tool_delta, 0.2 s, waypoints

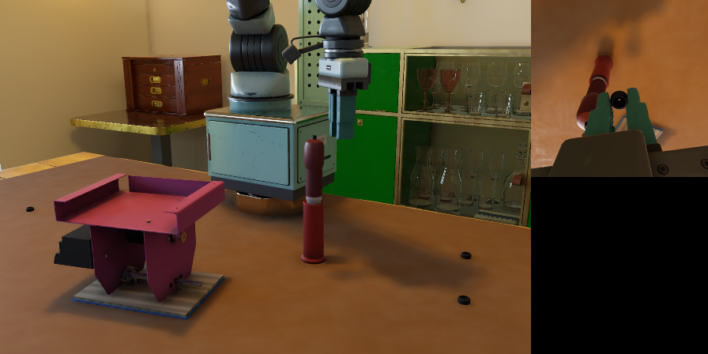R 128 164 911, 0 100 0, 29 0 -96, 18. Camera 417, 0 26 97, 100 2 0

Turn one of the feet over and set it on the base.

R459495478500500518495
